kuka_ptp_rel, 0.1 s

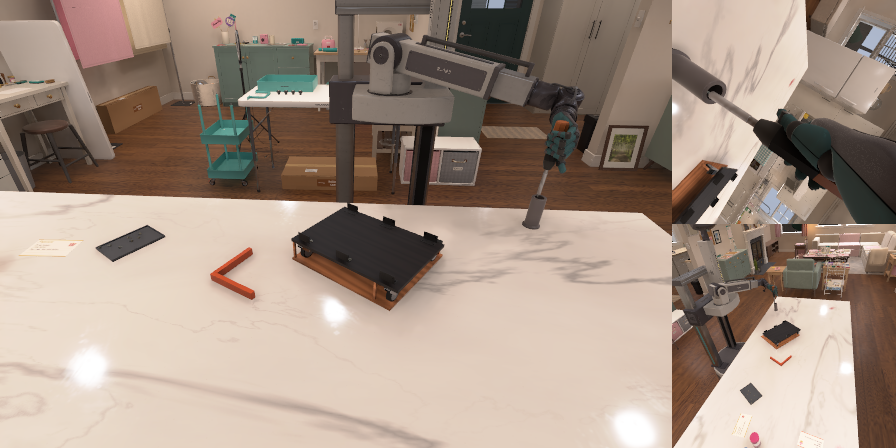R joints -64 79 83 -72 -86 12, 465 390 231, 44 -85 -28, 86 49 -16, 0, tips 63 97 78, 22 50 91, 5 40 85, -11 37 79, -28 47 83. Torso joints 685. Base. Camera 1439 -45 573, -85 -9 -52, -10 99 -1

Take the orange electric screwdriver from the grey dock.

PTP_REL {A1 -0.01, A2 0.35, A3 -0.4, A4 0.03, A5 -0.12, A6 -0.33}
SET_index({index_x 0.2, index_y -0.9, index_z -0.7})
SET_little({little_x -0.1, little_y -1.0, little_z -0.9})
